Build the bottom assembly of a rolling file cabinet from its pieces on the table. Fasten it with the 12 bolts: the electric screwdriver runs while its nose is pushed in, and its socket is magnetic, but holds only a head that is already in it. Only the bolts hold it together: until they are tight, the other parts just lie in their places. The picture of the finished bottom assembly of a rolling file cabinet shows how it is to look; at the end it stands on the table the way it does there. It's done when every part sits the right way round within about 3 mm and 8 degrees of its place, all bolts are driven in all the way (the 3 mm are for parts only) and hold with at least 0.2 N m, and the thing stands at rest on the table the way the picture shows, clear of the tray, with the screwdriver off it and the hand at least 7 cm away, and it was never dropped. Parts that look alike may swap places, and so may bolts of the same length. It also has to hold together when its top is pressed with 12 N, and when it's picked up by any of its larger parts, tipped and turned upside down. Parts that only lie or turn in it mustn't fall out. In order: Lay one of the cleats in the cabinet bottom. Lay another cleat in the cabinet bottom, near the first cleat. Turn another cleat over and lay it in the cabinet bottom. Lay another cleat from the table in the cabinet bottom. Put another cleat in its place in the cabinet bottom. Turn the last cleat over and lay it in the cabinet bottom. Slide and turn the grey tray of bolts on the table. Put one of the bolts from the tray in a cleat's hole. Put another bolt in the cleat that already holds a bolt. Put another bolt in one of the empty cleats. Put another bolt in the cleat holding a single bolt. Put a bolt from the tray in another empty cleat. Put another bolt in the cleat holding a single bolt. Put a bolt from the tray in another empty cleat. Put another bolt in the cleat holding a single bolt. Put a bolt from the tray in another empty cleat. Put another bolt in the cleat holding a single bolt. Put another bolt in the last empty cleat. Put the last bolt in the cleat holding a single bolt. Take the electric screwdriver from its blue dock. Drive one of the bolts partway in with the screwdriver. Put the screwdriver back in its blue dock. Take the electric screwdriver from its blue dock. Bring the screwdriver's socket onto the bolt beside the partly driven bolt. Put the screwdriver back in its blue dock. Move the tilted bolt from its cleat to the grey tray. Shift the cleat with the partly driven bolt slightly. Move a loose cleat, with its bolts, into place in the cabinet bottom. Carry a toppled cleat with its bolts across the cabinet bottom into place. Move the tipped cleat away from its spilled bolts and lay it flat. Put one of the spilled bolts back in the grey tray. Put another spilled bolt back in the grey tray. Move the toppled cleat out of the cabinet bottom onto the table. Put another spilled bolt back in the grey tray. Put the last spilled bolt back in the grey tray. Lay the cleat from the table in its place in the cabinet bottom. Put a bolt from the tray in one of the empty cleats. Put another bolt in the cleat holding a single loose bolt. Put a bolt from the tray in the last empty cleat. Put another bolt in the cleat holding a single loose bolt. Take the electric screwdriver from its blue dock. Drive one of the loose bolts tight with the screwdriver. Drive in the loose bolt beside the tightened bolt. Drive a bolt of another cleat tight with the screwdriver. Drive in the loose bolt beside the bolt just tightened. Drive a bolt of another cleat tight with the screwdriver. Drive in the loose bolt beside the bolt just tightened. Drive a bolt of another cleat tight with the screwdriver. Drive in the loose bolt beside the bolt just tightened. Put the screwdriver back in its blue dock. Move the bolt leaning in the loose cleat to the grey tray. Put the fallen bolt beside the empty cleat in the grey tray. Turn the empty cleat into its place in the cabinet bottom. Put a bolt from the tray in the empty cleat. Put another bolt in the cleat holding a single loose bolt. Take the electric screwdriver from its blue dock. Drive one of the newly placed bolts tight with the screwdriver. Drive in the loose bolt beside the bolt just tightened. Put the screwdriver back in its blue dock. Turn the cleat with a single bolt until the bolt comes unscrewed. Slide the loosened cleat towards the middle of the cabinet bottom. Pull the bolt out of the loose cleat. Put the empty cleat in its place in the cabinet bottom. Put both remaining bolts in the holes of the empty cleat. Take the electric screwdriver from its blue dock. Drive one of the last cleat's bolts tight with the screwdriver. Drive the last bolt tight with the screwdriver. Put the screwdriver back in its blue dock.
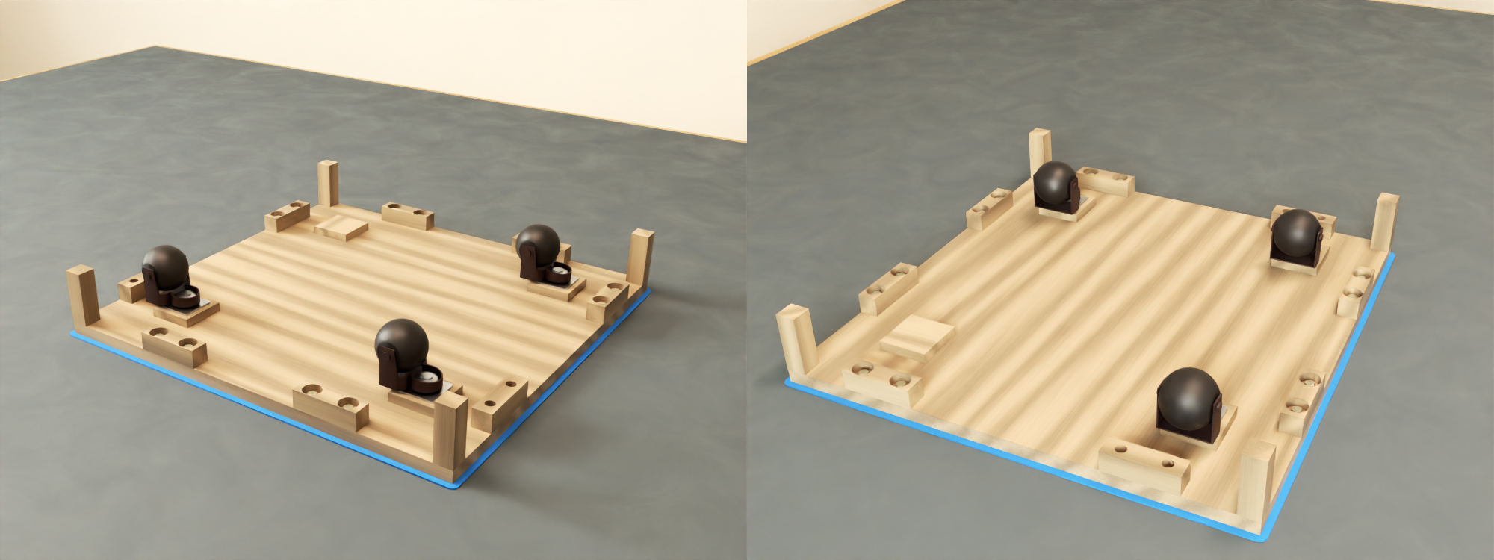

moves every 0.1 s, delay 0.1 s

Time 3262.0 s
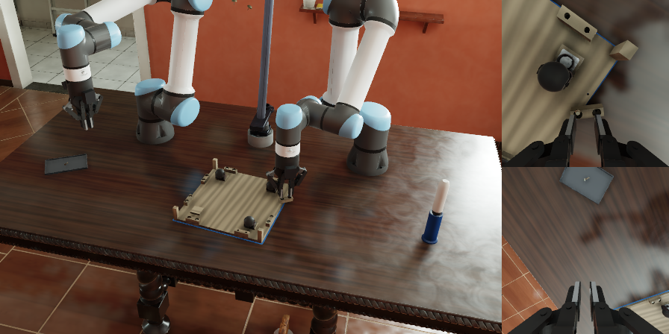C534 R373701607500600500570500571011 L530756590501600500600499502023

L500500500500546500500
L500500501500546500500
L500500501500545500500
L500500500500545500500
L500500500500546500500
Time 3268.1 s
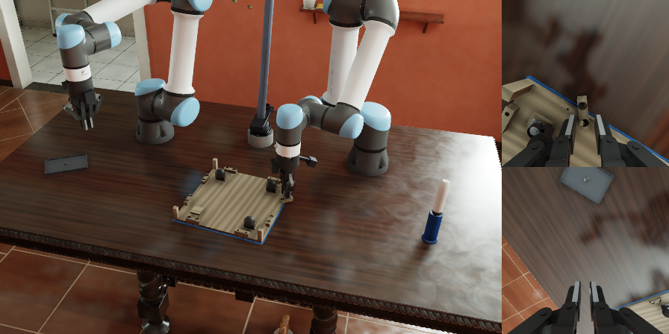C534 R373701607500600500570500571011 L530756590500600500522500402023

L501505501500491500500
L501506501500490500500
L500508501500493500500
L500508501500497500500
L500507501
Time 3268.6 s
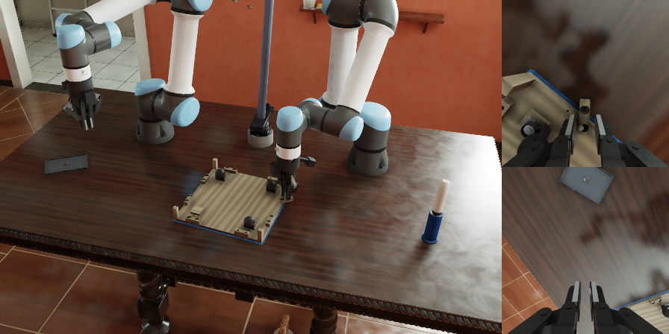C534 R373701607500600500570500571011 L530759591500600500535500406023

L500505500
L500502500
hold
hold
hold
hold
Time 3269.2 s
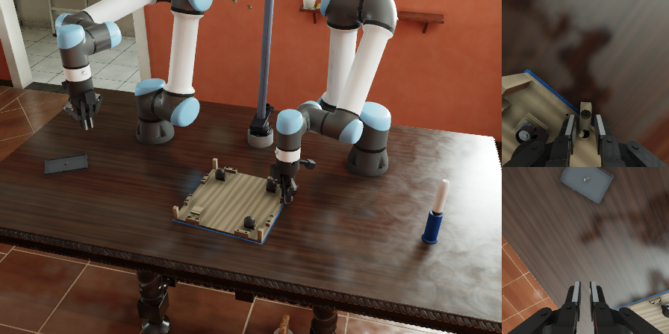C534 R373701607500600500570500571011 L530761591500600500536500407023

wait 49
L500500500500499500497
L500500500500497500500
L499499500500493500500
L499499500500491500500
L500500500500491500500
L500500500500491500500
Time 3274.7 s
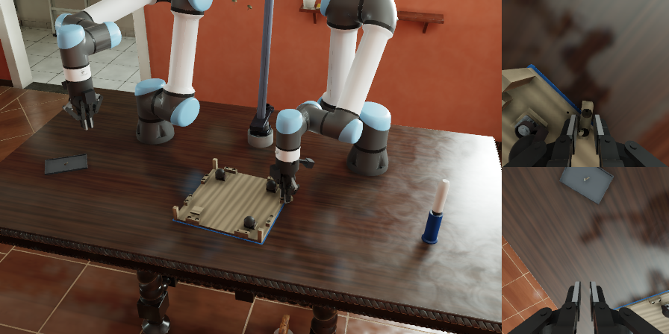C534 R373701607500600500570500571011 L530760591500600500545500411020

L500500500500491500500
L500500500500491500500
L500500500500491500500
L500500500500491500500
L500500500500491500500
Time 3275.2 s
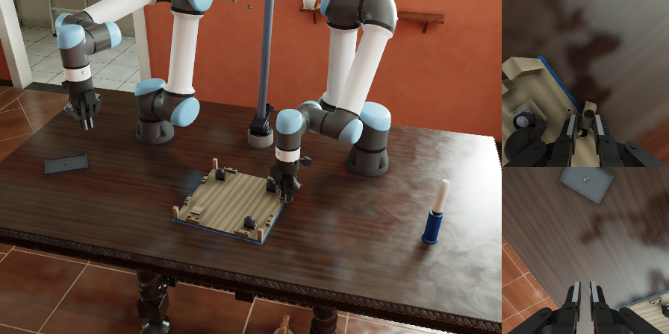C534 R373701607500600500570500571011 L530760591500600500560500420021

L500500500500491500500
L500500500500493500497
L500500500500495500500
L501500500500496500500
hold
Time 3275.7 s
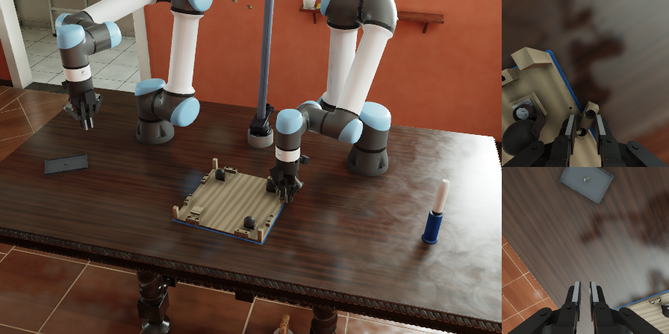C534 R373701607500600500570500571011 L530760591500600500569500427023

L501500500500497500500
L501500500500496500505
hold
L500499500500497499500
L500499500500497499500
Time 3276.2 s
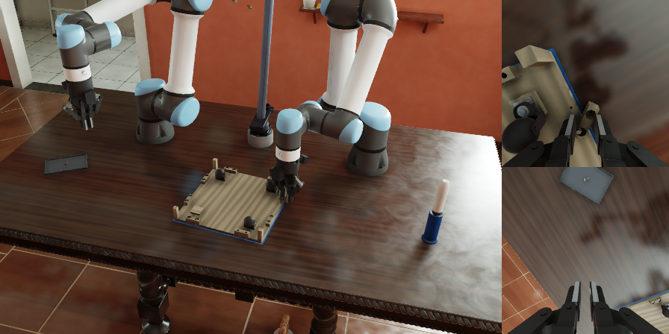C534 R373701607500600500570500571011 L530760591500600500571500430023

L500499500500497500500
L500500500500497500500
L500500500500497500500
L500500500500497500500
L500500500500497500500
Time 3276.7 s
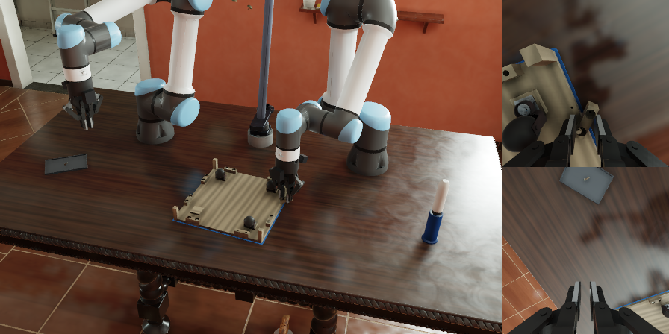C534 R373701607500600500570500571011 L530760591501600500574500432023

L500500500500497500500
L500500500500497500500
L500500500500497500500
hold
L500500500500498500500
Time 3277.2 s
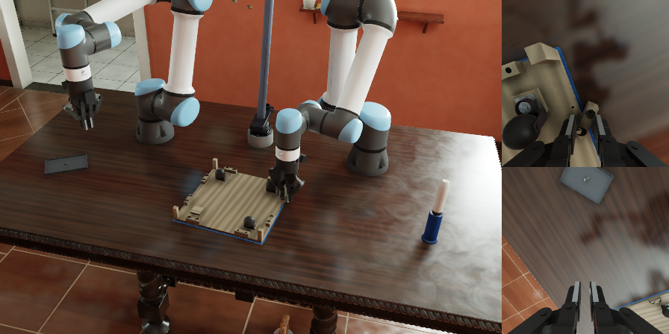C534 R373701607500600500570500571011 L530760591501600500576500435023

L500500500500497500500
L500501500500497500500
L500500500500497500500
L500500500500497500500
L500500500500497500500
